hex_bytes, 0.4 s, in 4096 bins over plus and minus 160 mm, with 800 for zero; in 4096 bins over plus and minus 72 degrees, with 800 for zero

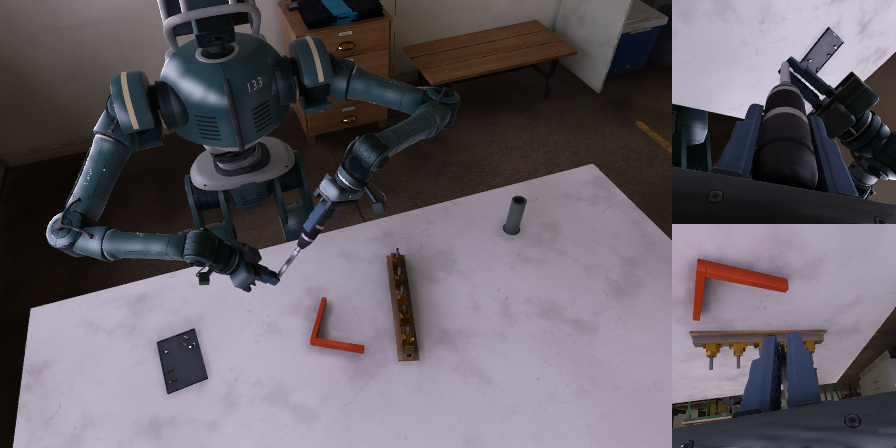R -197 957 752, 59 78 22, -38 3 92, 7. L -89 829 796, -61 77 -21, -50 -57 -65, 33. Base. Camera 1123, -4 72 69, 100 5 0

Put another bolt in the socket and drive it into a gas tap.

80A8027E6800800800D708037FE7F1800800800FFF800800800
